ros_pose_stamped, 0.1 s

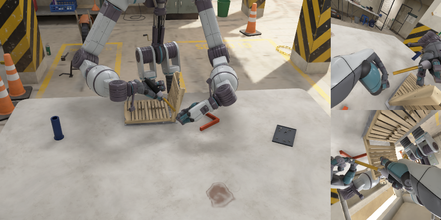R 493 -202 237, 35 89 29, -70 46 -54, 0, tips 85 117 98, 31 59 101, 7 50 88. L 578 -191 91, -68 -50 -54, -64 76 9, 0, tips 24 -49 133, 28 -65 135, 9 -55 84. Base. Camera 1711 -815 966, -75 37 -54, 44 90 0
right_pose: {position: {x: 0.4929, y: -0.2025, z: 0.2368}, orientation: {x: -0.465, y: 0.372, z: 0.233, w: 0.769}}
right_gripper: {position: 0.0000}
right_thumb: {thumb_x: 0.0846, thumb_y: 0.1173, thumb_z: 0.0977}
right_index: {index_x: 0.0314, index_y: 0.0591, index_z: 0.1012}
right_middle: {middle_x: 0.0071, middle_y: 0.0495, middle_z: 0.0877}
left_pose: {position: {x: 0.5777, y: -0.1913, z: 0.0909}, orientation: {x: 0.321, y: -0.818, z: 0.124, w: 0.462}}
left_gripper: {position: 0.0000}
left_thumb: {thumb_x: 0.0243, thumb_y: -0.0495, thumb_z: 0.1328}
left_index: {index_x: 0.0278, index_y: -0.0650, index_z: 0.1352}
left_middle: {middle_x: 0.0088, middle_y: -0.0547, middle_z: 0.0840}
base: {forward: 0.0000, left: 0.0000, turn_left: 0.000}

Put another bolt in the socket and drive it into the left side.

right_pose: {position: {x: 0.4930, y: -0.2023, z: 0.2370}, orientation: {x: -0.467, y: 0.373, z: 0.232, w: 0.767}}
right_thumb: {thumb_x: 0.0833, thumb_y: 0.1176, thumb_z: 0.0983}
right_index: {index_x: 0.0315, index_y: 0.0581, index_z: 0.0968}
right_middle: {middle_x: 0.0072, middle_y: 0.0509, middle_z: 0.0819}
left_pose: {position: {x: 0.5753, y: -0.1919, z: 0.0911}, orientation: {x: 0.321, y: -0.817, z: 0.124, w: 0.463}}
left_thumb: {thumb_x: 0.0248, thumb_y: -0.0523, thumb_z: 0.1312}
left_index: {index_x: 0.0286, index_y: -0.0623, index_z: 0.1338}
left_middle: {middle_x: 0.0088, middle_y: -0.0547, middle_z: 0.0839}
base: {forward: 0.0001, left: 0.0000, turn_left: 0.000}
